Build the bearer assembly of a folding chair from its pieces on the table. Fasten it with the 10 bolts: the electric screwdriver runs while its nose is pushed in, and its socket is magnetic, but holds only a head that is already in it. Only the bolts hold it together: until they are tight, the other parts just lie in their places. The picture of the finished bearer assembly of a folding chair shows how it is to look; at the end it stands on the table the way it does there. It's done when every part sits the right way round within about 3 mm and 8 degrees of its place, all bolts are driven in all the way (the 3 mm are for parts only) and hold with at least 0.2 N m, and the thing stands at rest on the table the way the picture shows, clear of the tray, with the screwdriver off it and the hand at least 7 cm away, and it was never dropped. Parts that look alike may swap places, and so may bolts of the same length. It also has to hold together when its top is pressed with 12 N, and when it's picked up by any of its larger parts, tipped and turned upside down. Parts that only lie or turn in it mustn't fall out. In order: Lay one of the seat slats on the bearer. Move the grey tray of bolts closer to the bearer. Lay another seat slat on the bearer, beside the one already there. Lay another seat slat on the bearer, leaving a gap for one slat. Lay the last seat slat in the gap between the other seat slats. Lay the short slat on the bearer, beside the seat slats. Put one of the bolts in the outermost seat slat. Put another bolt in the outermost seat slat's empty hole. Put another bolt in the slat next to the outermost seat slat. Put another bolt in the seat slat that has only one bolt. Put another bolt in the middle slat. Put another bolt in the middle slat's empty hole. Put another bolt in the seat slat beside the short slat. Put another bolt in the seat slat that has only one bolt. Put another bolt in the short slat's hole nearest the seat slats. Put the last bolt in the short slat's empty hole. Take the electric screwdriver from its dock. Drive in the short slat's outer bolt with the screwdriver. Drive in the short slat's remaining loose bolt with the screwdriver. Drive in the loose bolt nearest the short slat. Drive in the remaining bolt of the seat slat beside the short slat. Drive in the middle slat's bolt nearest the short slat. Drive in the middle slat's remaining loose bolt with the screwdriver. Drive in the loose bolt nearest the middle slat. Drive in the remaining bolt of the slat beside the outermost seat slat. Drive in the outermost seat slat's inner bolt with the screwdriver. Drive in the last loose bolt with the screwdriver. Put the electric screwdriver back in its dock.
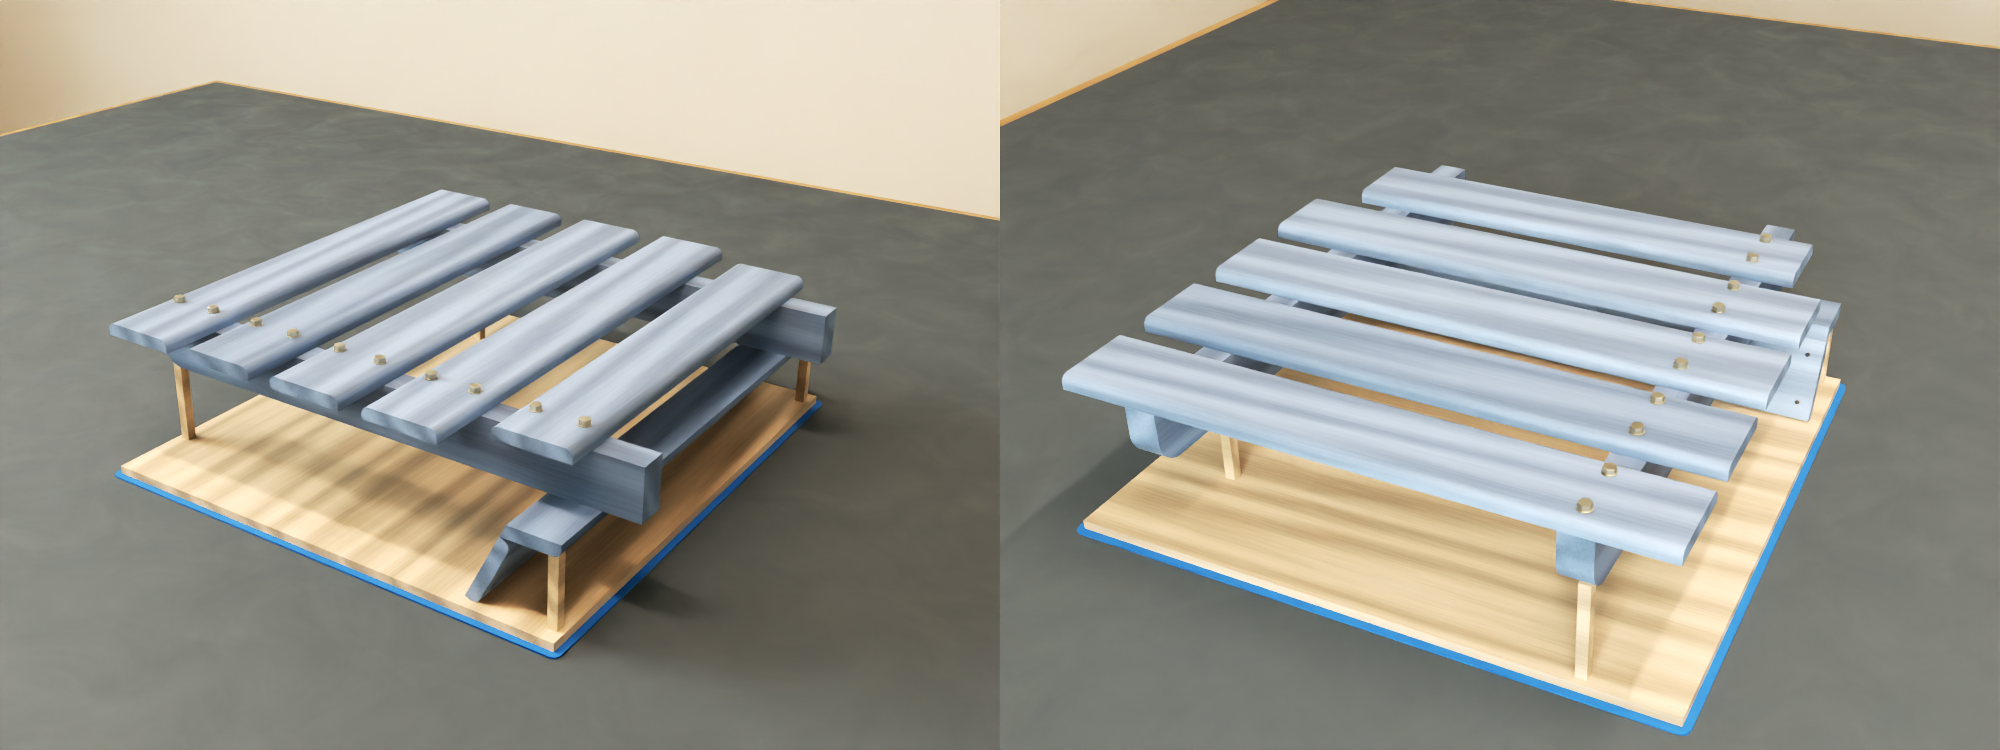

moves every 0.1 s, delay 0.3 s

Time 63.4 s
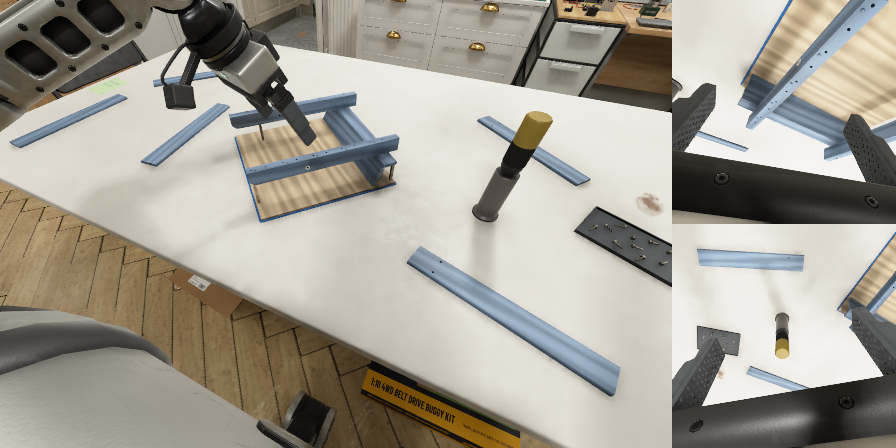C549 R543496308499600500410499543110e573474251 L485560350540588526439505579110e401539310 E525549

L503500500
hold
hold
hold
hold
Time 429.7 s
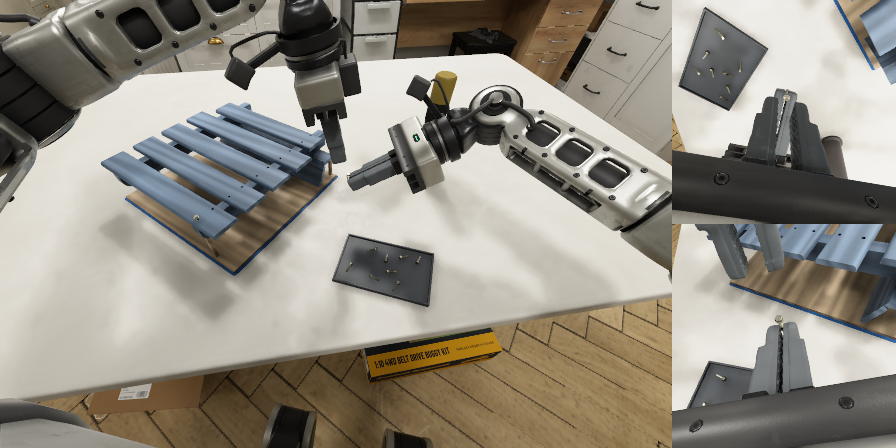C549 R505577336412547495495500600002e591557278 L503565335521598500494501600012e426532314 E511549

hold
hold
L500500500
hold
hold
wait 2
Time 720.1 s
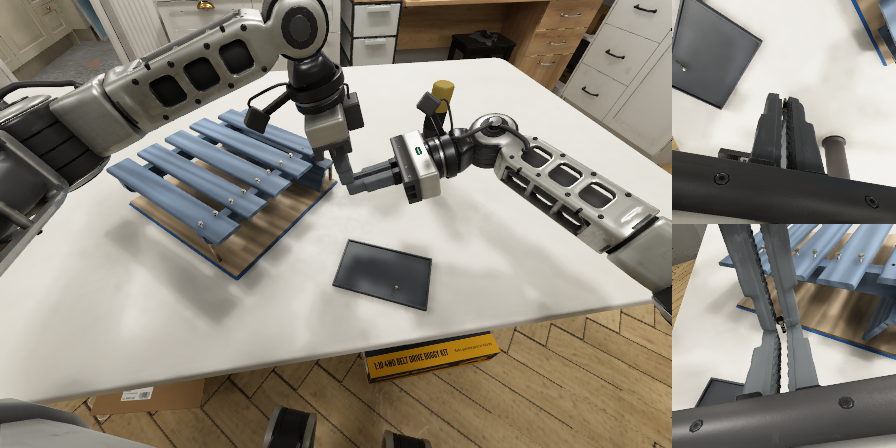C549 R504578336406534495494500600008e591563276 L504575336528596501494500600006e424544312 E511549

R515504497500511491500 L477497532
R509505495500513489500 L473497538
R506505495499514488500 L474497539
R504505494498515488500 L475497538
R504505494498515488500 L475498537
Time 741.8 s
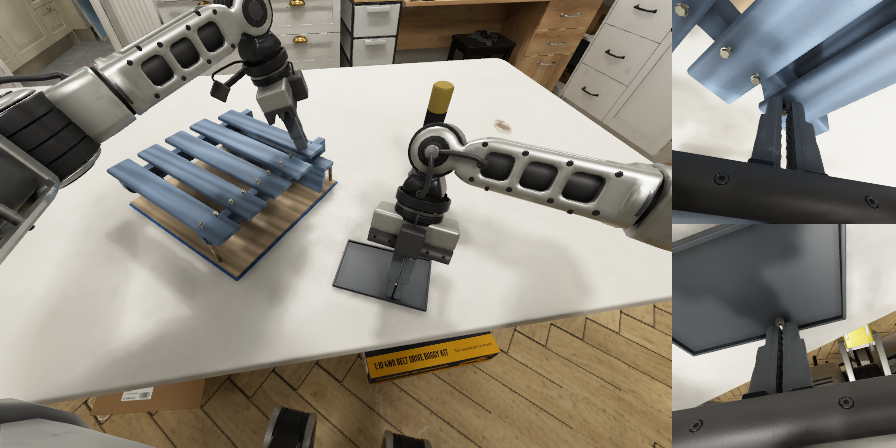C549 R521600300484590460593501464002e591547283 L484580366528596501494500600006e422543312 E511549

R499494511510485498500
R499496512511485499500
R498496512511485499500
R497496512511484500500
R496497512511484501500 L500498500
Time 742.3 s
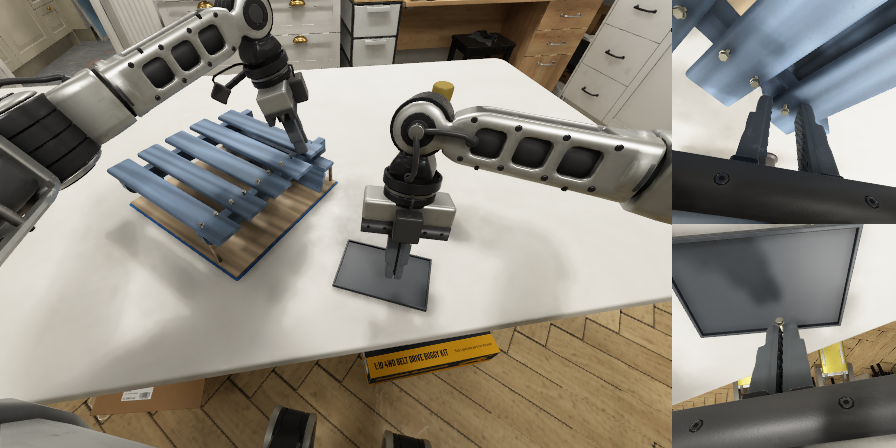C549 R521595306497597475600501491002e586540286 L484580366528596501494500600021e422543312 E511549

R496497511511485501500 L500491500
R496496511511485502500 L500484500
R497495511510485503500 L500482500
R497496512510485503500 L499486500
R496496512510485503500 L499492500
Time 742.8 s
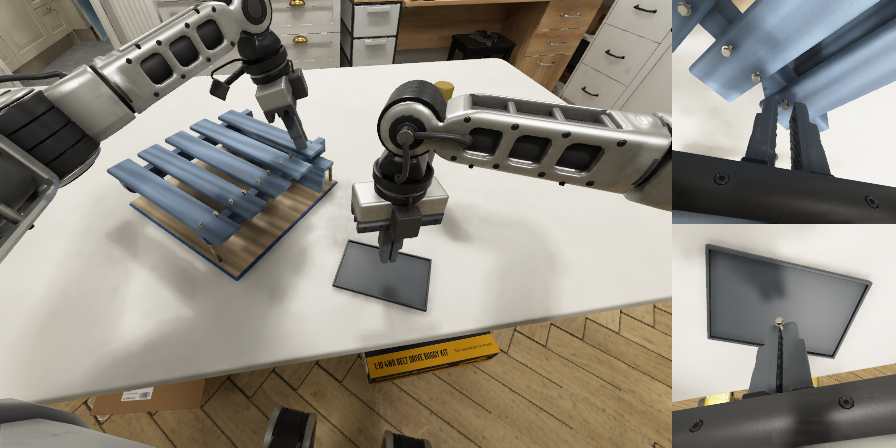C549 R519593311501600493599500517002e585537287 L484578366528596502494500600012e423542312 E511549

R495496512510485504500
R496496512510485505500 L500500500
R496496511510485506500
R495495510509484506500
R494495510509484506500
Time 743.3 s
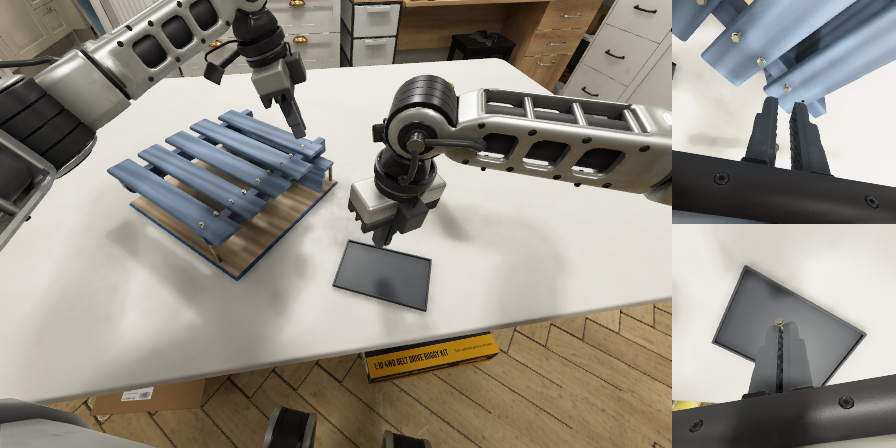C549 R517590318493599513589501546002e588536286 L484573366528596501494500600012e423540313 E511549

R494495510509485507500
R494495510508485507500
R494495510507485508500
R494495510507485508500
R494495509507485509500
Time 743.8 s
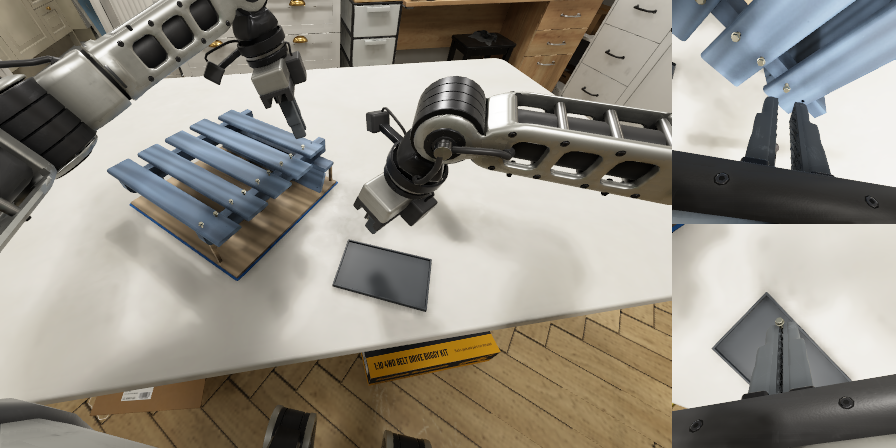C549 R514588324476594524572500570002e594537283 L484573366528596502494500600012e423540313 E511549

R494494509507485509500
R494494509506485509500
R494494507505484510500
R494494507504484510500
R494495507504484510500 L501498499
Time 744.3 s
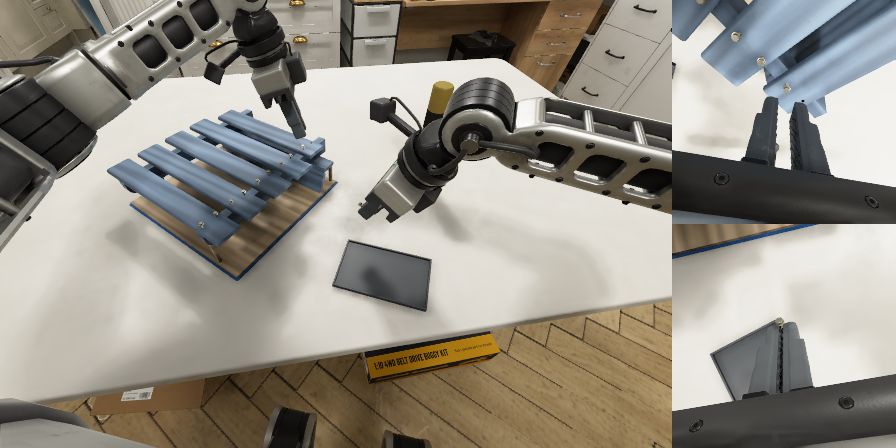C549 R511585328457586526552500585002e597541279 L484573366528596501494500600012e423540313 E511549

R494495508503485510500 L503489496
R494495508503485511500 L507482490500500498500e497491500
R494494506503484511500 L516482477500500496500
R495494506502485510500 L523488465500500495500
R495495506501485510500 L529493459500500495500
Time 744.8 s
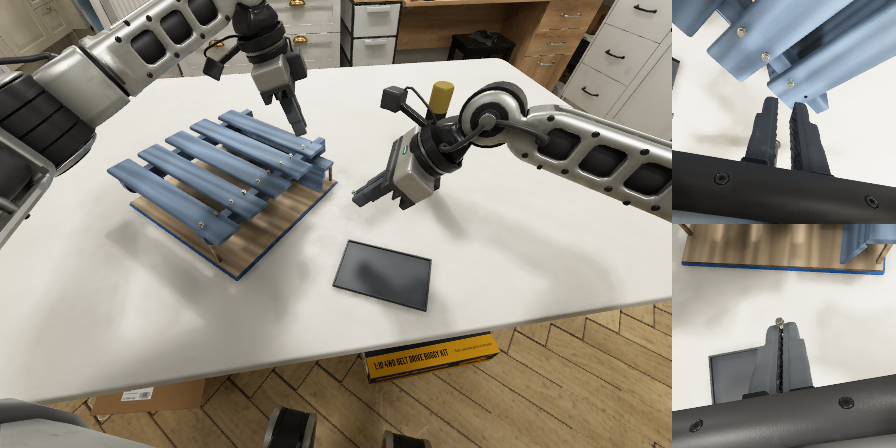C549 R508582332436575517526501597002e599546277 L485570364528596501494500600012e423539313 E511549

R495495506501486510500 L530496458500500494500
R496495504501489508500 L530499458500500494500
R498496502500492505500 L527503462500500495500
L518510475500501497500
R499500500500499501500 L508516488500501498500
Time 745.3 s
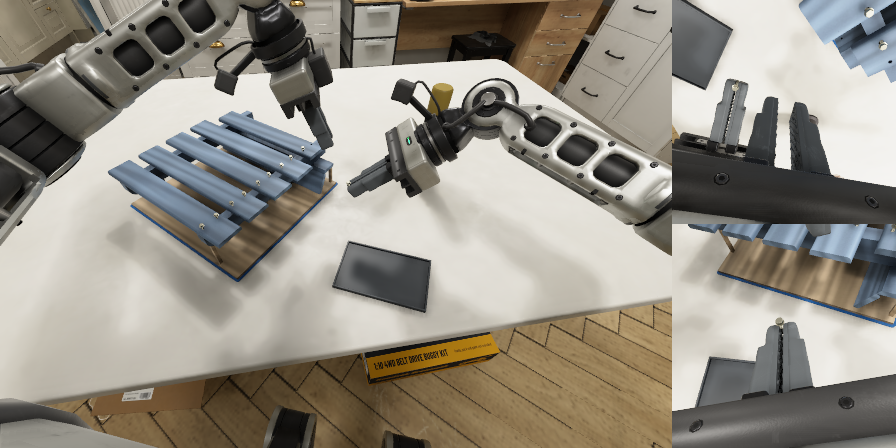C549 R505580336420561499499500600002e593553279 L498566345537593502493500600012e420541311 E511549

L502511497
L500504499
hold
L500500500
hold
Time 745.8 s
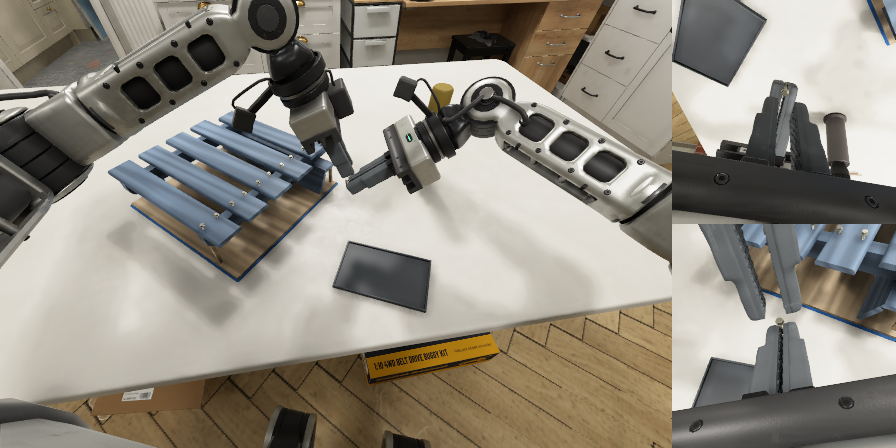C549 R505579336419558496494500600002e591554280 L504571336541591502494500600012e419546310 E511549

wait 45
L500504500500500499500
L499511499500500497500
L499514499500500497500
L499512500
L500507500
L500503500
hold
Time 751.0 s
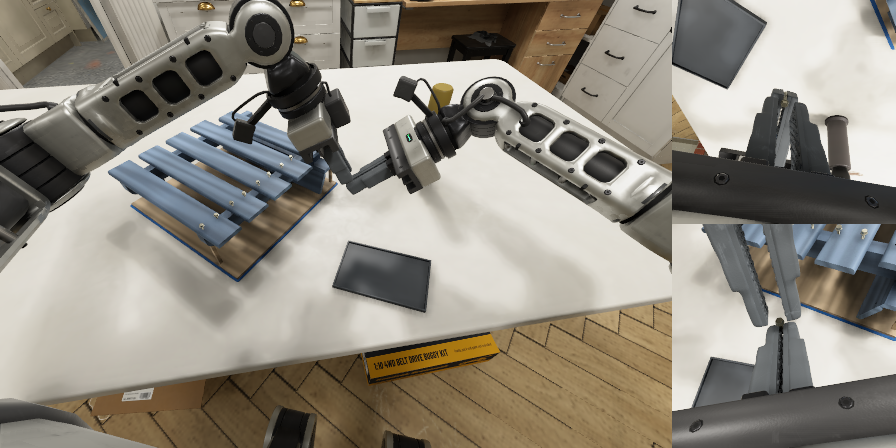C549 R505579336419558496494500600002e591554280 L504574336543590502494500600012e417549309 E511549

L500500500500500500488
hold
hold
hold
hold
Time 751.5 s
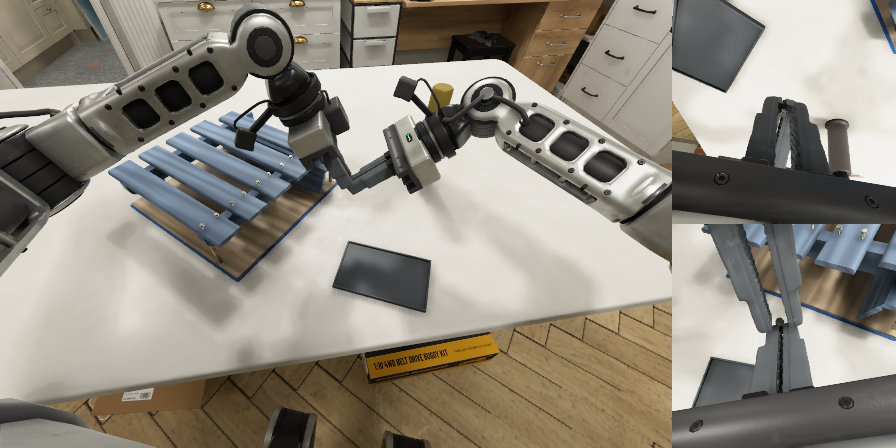C549 R505579336419558496494500600002e591554280 L504576336544590502494500600006e417550308 E511549

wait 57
R500500500500500500514
R500500500500500500506
R501500500 L499500501
R510500501 L496500509
R520499500500499499505 L491499518
R533498493500498494500 L483498531
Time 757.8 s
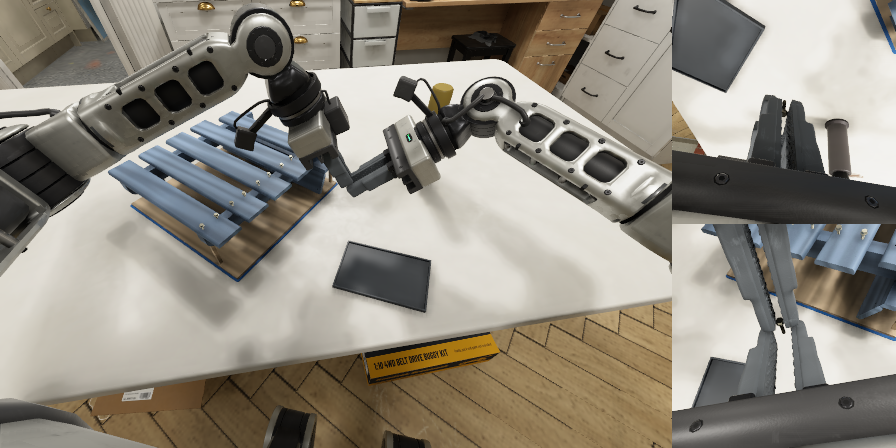C549 R505579336419558496494500600006e591554280 L504576336544590502494500600006e417550308 E511549

R540496486501497488510 L480497538
R542495481501497484500 L477497542
R540494480502496483505 L475498544
R539493479502496483500 L475498543
R540492479502496482506 L477499540
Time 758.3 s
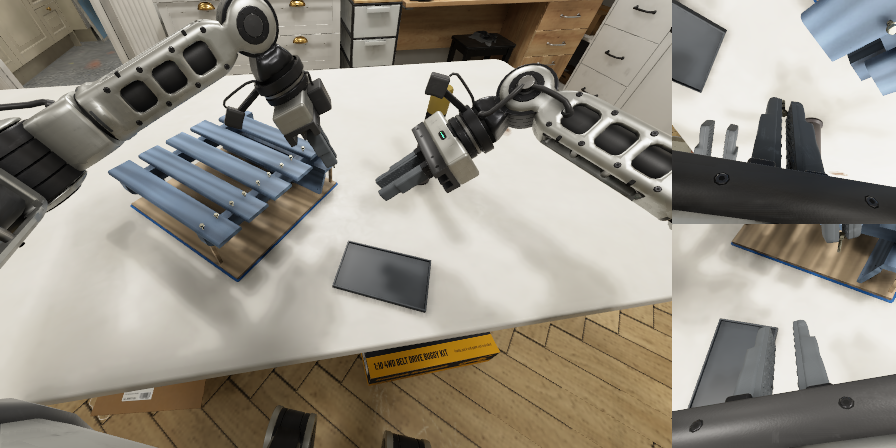C549 R519578332426567494492500600018e598551276 L497575350544590502494501600006e417548309 E511549

R542492479502496482500 L483504529
R542492479502496482506 L491509517
R542492478503496482500 L496509507
R542491478503496482506 L499504502
R542490478503496483500
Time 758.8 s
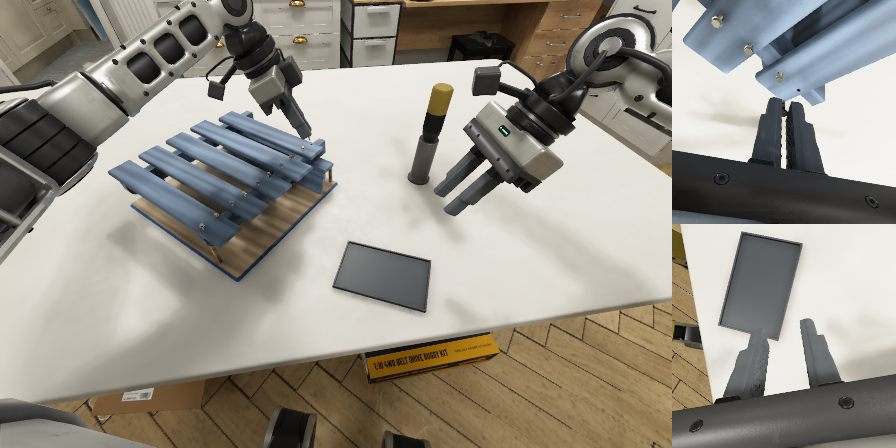C549 R543574320454589493484499599035e611539267 L486576369544590502494500600006e421545311 E511549

R541491479503496483506
R542492480503496482500
R542492480504496482506e513487478
R541491480504496483500
R540491479504496483505
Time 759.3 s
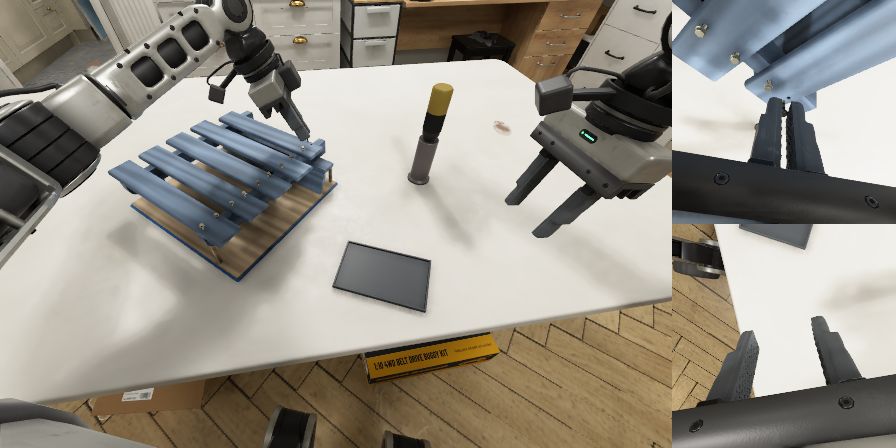C549 R565569308485599497477499597047e619532256 L485577370544590503494500600006e421545311 E511549

R540491480504496483500
R539490482505496484503
R532491486504497487500
R522493490502498491500
R511497495501499495500
